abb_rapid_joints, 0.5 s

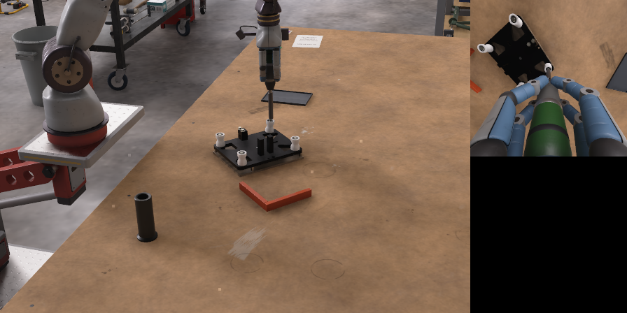R joints -31 26 104 -2 50 -71, 761 273 197, 2 -2 -100, -23 97 -2, 2, tips 21 -7 145, 18 11 145, -18 6 145, -18 -6 145. Torso joints 375. Base. Camera 1272 -1524 928, -29 84 -46, 95 31 -4
MoveAbsJ [-31.0,26.1,103.9,-1.8,49.5,-71.3], vmax, fine, tool0;
g_MoveTo 2.1;
Set_thumb [20.8,-7.1,144.6];
Set_index [18.4,11.0,145.5];
Set_middle [-18.4,6.3,144.7];
Set_ring [-18.4,-6.2,145.4];
Set_torso [375.2];
Set_base [0.0,0.0,0.0];

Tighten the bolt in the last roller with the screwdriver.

MoveAbsJ [-30.9,26.5,104.2,-1.5,48.6,-71.4], vmax, fine, tool0;
g_MoveTo 0.0;
Set_thumb [18.0,14.3,131.5];
Set_index [18.4,-23.0,123.7];
Set_middle [-18.4,-22.5,124.8];
Set_ring [-17.4,25.3,123.4];
